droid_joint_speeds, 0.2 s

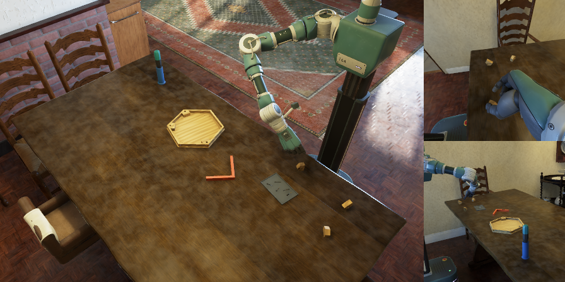R joints 75 36 -109 96 124 -34 -18, 404 42 904, -54 24 -81, 47 88 -6, 18, tips 15 24 124, 15 70 125, 6 43 74, -10 41 66, -21 39 60. Torso joints 788. Base. Camera 1363 520 2011, -46 -51 -72, -73 68 -2

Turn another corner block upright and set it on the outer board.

[-0.83, -0.12, 0.50, -0.72, 0.46, -0.13, -0.76, 0.82, 0.000, 0.000, 0.000, 0.000, 0.000, 0.000, 0.000, 0.000, 0.000, 0.000, 0.000, 0.000, 0.000, 0.000, 0.000, 0.000, 0.000, 0.000, 0.00]
